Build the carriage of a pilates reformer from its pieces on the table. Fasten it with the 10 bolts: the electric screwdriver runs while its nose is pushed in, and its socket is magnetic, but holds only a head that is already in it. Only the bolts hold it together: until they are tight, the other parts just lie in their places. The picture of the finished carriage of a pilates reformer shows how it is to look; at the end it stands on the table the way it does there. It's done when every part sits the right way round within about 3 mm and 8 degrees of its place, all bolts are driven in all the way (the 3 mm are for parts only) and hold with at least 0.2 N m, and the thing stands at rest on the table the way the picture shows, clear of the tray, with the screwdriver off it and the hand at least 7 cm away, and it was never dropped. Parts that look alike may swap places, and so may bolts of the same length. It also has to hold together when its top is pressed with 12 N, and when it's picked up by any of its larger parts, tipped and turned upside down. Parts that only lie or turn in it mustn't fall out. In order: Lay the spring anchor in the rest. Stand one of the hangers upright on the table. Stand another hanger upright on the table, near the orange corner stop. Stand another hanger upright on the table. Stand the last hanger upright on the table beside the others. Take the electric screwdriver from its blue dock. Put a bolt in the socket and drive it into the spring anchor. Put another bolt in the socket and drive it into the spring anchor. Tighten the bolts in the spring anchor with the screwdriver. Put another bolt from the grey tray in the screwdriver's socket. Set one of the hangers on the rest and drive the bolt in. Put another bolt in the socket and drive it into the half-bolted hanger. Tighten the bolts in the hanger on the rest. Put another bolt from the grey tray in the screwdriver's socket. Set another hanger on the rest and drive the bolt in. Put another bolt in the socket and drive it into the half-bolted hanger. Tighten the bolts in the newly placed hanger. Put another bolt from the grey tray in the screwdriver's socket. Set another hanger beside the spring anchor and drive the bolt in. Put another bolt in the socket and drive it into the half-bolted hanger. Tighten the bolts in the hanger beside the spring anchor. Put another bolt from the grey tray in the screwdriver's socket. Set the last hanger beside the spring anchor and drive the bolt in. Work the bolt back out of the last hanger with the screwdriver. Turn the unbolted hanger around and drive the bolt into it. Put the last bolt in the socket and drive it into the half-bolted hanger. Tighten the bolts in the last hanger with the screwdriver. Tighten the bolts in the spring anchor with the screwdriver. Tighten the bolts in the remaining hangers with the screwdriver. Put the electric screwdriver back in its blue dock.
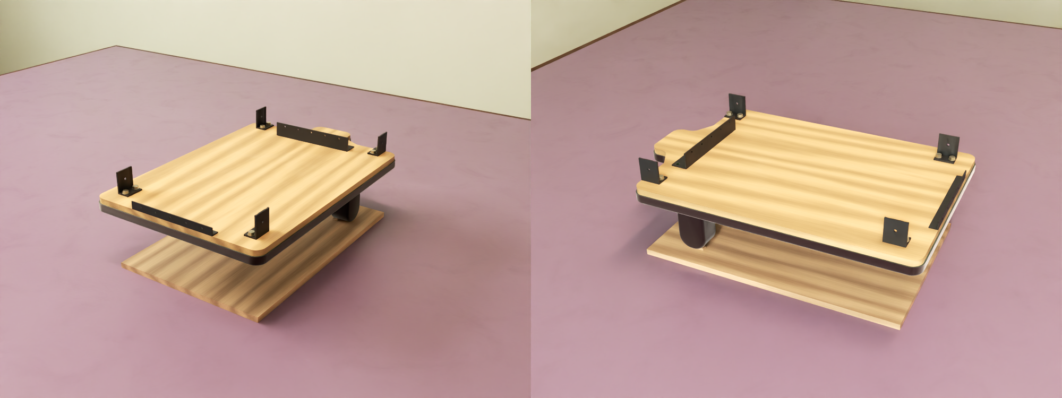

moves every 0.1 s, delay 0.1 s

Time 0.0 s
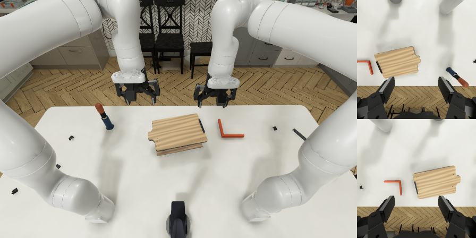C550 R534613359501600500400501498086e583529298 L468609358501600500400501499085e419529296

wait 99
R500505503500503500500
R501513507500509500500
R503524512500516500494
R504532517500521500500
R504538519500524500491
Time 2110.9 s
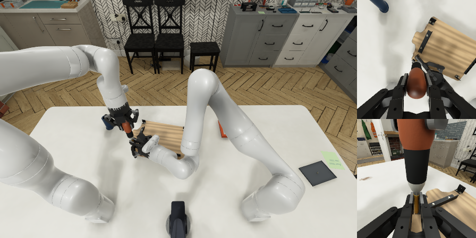C550 R447671355421530554556500583010e523585357 L445642355499600501597500523034e418528289

hold
hold
hold
hold
hold
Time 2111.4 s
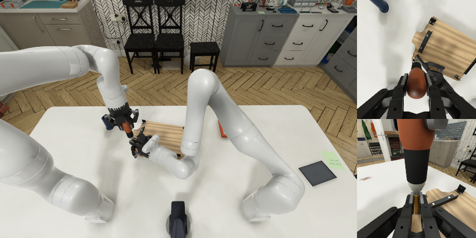C550 R447671355421530553556500583010e523585357 L445642355499600501597500523034e418528289

hold
R500500500500501500500
R500500500500503500500
R500500500500506500500
R500499501501508500500
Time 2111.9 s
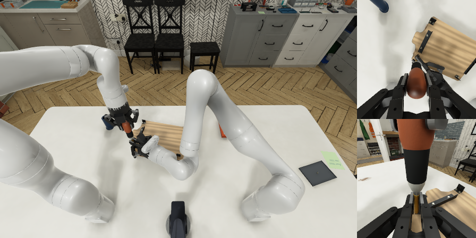C550 R447671355423531556558500581010e522585356 L445642355499600501597501523034e419528289

R499499501501508500500
R499499500500508500500
R499499500500508500500
R500499500501508500500
R500500500501508501500
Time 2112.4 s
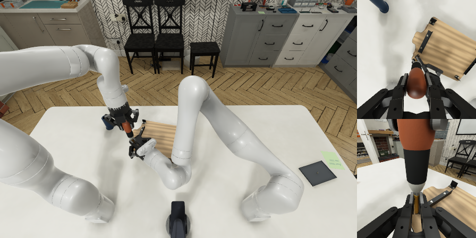C550 R447671355431531566569499572010e515586350 L445642355499600501597500523034e418528289

R499500500501509500500
R499500500500509500500
R500500500500508500500e489508492
R500499500501508500500
R500499500501508500500
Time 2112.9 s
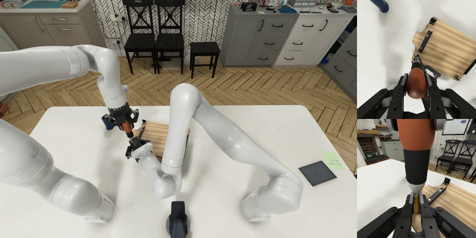C550 R447671355444531577581499559010e508589344 L445642355499600501597501523034e419528289

R500499500500507500500
R500500499500505500500
hold
hold
hold
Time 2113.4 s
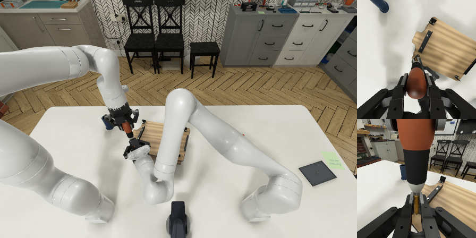C550 R447671355451531582586499552010e504591341 L445642355499600501597500523034e418528289

hold
hold
hold
hold
hold
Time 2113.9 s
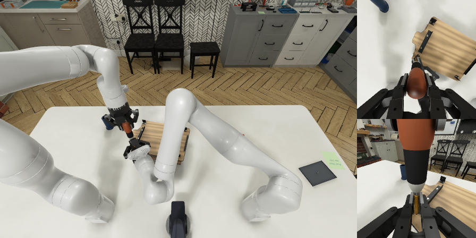C550 R447671355451531582586500552010e504591341 L445642355499600500597500523034e418528289

hold
hold
hold
hold
hold
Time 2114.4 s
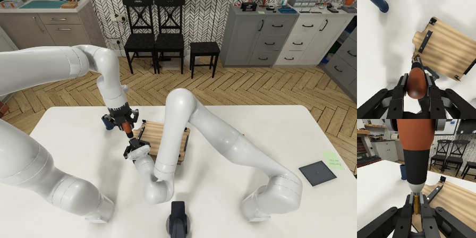C550 R447671355451531582586499552010e504591341 L445642355499600500597500523034e418528289

hold
hold
hold
hold
hold
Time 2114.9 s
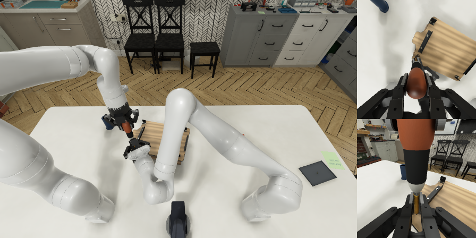C550 R446671355451531582586500552010e504591341 L445642355499600500597501523034e418528289

hold
hold
hold
hold
hold
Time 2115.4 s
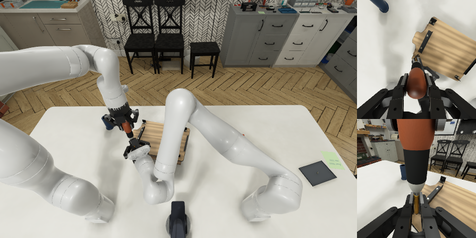C550 R446671355451530582586499552010e504591341 L445642355499600501597501523034e418528289

hold
hold
R500500500500500500516
hold
hold
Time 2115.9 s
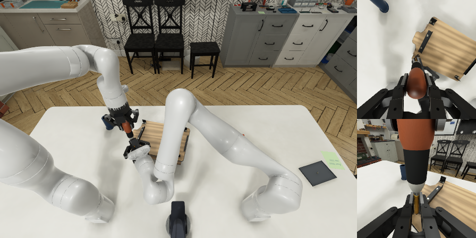C550 R446671355451530582586500552010e504591341 L445642355499600501597501523034e418528289

hold
hold
hold
hold
hold
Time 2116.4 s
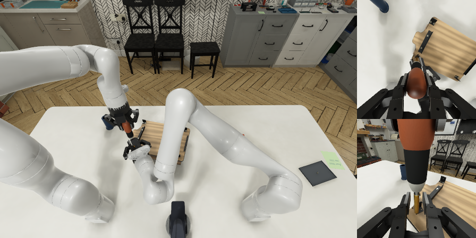C550 R447671355451531582586500552026e504591341 L445642355499600501597501523034e419528289

hold
hold
hold
hold
hold
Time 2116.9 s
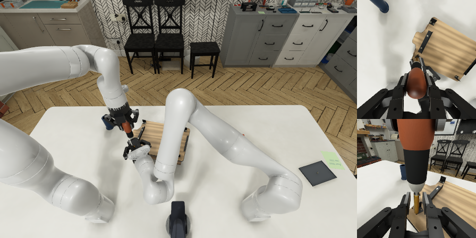C550 R447671355451531582586500552026e504591341 L445642355499600501597501523034e418528289

hold
hold
hold
hold
hold
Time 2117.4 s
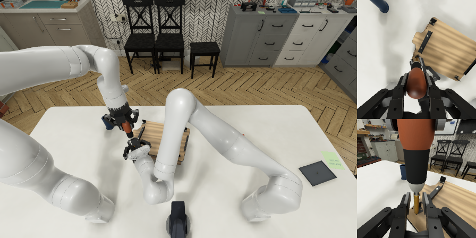C550 R447671355451531582586500552026e504591341 L445642355499600501597501523034e418528289

hold
hold
hold
hold
hold
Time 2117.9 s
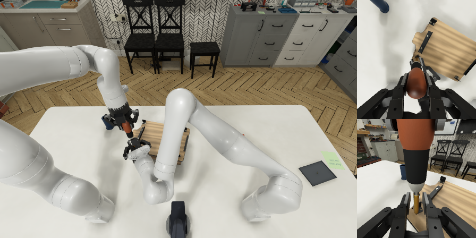C550 R447671355451531582586500552026e504591341 L445642355499600501597501523034e418528289

hold
hold
hold
hold
hold
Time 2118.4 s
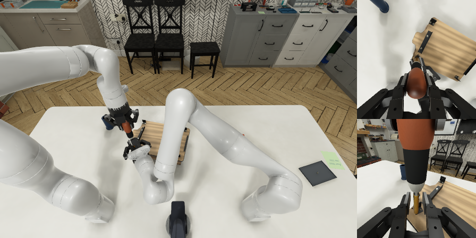C550 R447671355451531582586500552026e504591341 L445642355499600501597501523034e418528289

hold
hold
hold
hold
hold
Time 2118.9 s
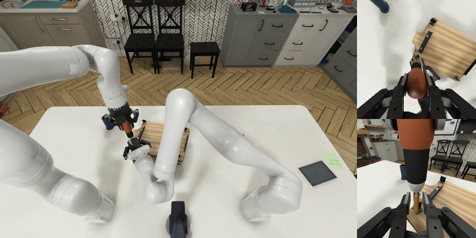C550 R447671355451531582586500552026e504591341 L445642355499600501597501523034e418528289

hold
hold
hold
hold
hold
